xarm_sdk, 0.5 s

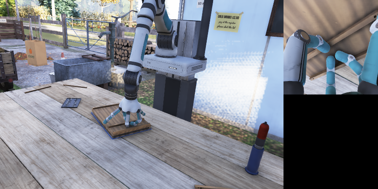R 512 120 791, -4 -9 -100, 31 95 -10, 18, tips 0 -16 132, 111 -36 131, 10 14 132, -10 14 132, -113 -37 129. Base. Camera 1182 763 1293, -72 -61 -34, -66 75 5
arm.set_servo_cartesian([511.9, 120.4, 791.3, -174.4, -0.3, 161.8])
arm.set_gripper_position(96)
arm.move_thumb(0.0, -16.3, 131.7)
arm.move_index(111.3, -36.3, 130.6)
arm.move_middle(10.2, 13.6, 132.4)
arm.move_ring(-10.4, 14.1, 132.2)
arm.move_little(-112.7, -36.8, 129.1)
base.move(0.0, 0.0, 0.0)

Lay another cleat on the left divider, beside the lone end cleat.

arm.set_servo_cartesian([506.2, 102.8, 820.7, -176.2, -0.5, 161.9])
arm.set_gripper_position(119)
arm.move_thumb(0.0, -19.6, 133.2)
arm.move_index(113.5, -37.0, 128.4)
arm.move_middle(11.2, 15.6, 132.4)
arm.move_ring(-10.9, 14.6, 132.4)
arm.move_little(-112.6, -36.8, 129.2)
